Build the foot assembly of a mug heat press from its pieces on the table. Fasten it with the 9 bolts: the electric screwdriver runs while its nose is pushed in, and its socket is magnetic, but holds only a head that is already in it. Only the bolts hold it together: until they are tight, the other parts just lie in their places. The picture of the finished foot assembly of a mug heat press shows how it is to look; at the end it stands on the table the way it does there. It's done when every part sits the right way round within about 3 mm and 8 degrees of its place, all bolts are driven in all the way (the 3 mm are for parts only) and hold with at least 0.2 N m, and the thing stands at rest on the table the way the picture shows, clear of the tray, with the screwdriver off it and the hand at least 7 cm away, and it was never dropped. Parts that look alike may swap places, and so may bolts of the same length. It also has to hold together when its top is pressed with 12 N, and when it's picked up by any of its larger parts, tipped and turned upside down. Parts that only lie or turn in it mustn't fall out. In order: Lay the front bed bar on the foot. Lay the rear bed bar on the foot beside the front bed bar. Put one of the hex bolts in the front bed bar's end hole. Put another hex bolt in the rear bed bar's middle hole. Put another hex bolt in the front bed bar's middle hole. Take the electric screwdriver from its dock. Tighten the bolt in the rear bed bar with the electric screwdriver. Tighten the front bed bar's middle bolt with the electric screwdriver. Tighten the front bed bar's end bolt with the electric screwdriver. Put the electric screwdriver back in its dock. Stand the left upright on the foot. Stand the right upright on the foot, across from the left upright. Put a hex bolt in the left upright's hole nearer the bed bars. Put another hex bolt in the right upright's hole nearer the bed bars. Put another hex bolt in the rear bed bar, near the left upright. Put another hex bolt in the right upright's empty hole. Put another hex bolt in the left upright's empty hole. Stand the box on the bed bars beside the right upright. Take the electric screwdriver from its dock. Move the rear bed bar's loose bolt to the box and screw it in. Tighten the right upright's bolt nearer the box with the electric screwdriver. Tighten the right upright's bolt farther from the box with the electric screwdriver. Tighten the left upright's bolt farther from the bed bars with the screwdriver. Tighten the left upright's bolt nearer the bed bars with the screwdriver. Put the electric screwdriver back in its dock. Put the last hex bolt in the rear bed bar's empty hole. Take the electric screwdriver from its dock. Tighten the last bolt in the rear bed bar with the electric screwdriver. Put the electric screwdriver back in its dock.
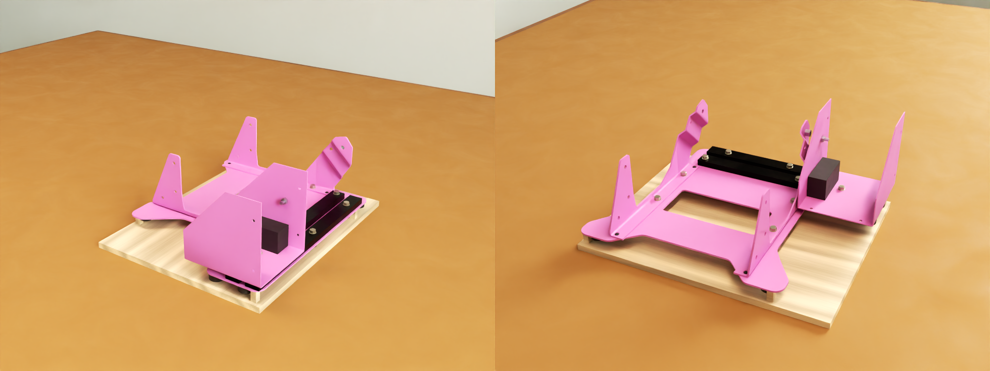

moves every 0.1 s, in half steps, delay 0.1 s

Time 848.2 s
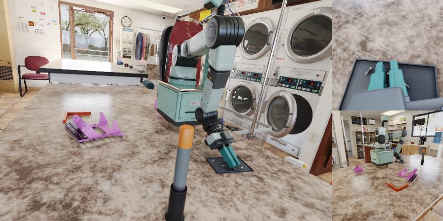C517 R575588396540559430413500451011e549476414

hold
hold
hold
hold
hold
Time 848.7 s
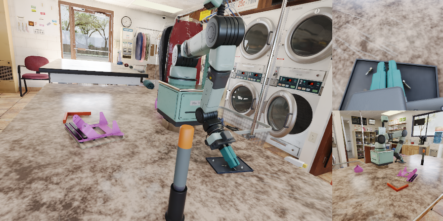C517 R575588396540559430413500451006e549476414

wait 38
R498498500
R498484499
R493466496499500502500
R470452489499504511500e499436519
R443446479501506520500
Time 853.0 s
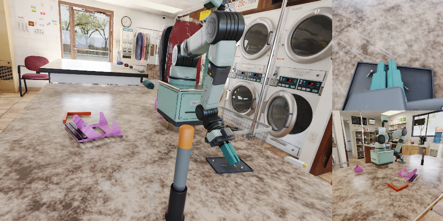C517 R574584396539559429413499451006e548472415

R417450472503508528500
R398458470504510534500
R390462472505512536500
R389466476507512535500
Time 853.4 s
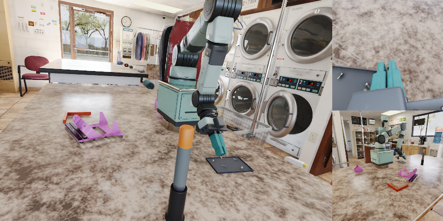C517 R556574390522567429412481456006e545456421

R385468477511510536500e495440536
R384470482515510535500
R386474490517510535500
R389480501519508532500
